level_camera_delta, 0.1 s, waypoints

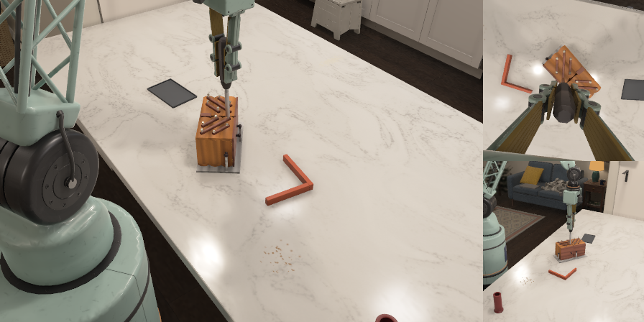R -40 564 1003, -1 100 1, -61 -1 80, 28. Base. Camera 822, 0 65 76, 100 0 0

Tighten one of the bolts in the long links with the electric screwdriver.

R500500500500501500472 B500500500
